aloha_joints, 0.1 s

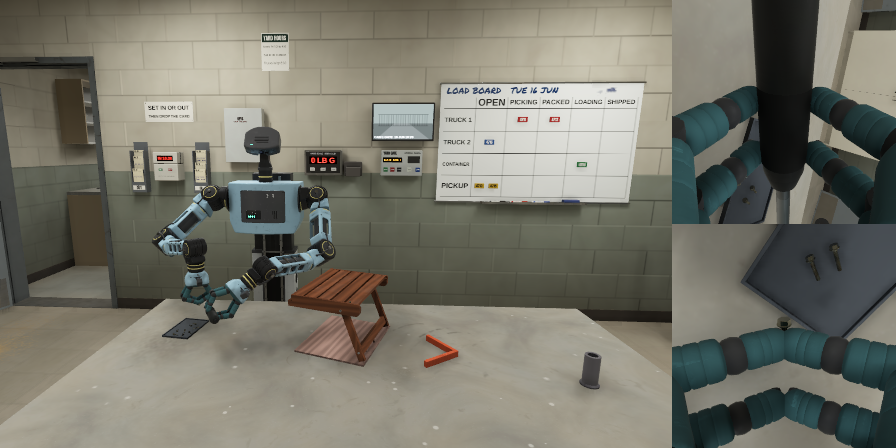R joints 39 37 -52 103 53 -99 109, 450 -173 61, 0 0 -100, 50 -86 0, 0, tips 19 -4 108, 19 5 108, -19 6 107, -19 -6 107. L joints 40 11 -45 72 60 -44 143, 613 -56 106, 44 -71 -55, 20 -52 83, 22, tips 19 20 130, 19 -19 130, -19 -19 130, -19 20 130. Torso joints 691. Base. Camera 1825 425 625, -98 -6 -18, -6 100 0
[0.692, 0.197, -0.778, 1.260, 1.048, -0.769, 2.490, 0.20, 0.019, 0.020, 0.130, 0.019, -0.019, 0.130, -0.019, -0.019, 0.130, -0.019, 0.020, 0.130, 0.682, 0.653, -0.900, 1.796, 0.917, -1.732, 1.895, 0.00, 0.019, -0.004, 0.108, 0.019, 0.005, 0.108, -0.019, 0.006, 0.107, -0.019, -0.006, 0.107, 0.691, 0.000, 0.000, 0.000]

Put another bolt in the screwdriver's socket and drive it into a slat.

[0.668, 0.134, -0.800, 1.207, 1.014, -0.754, 2.547, 0.07, 0.018, -0.004, 0.120, 0.019, 0.017, 0.109, -0.018, 0.017, 0.110, -0.018, -0.017, 0.107, 0.681, 0.653, -0.900, 1.797, 0.917, -1.731, 1.895, 0.00, 0.019, -0.001, 0.106, 0.019, -0.001, 0.104, -0.019, 0.002, 0.105, -0.019, -0.001, 0.104, 0.691, 0.000, 0.000, 0.000]
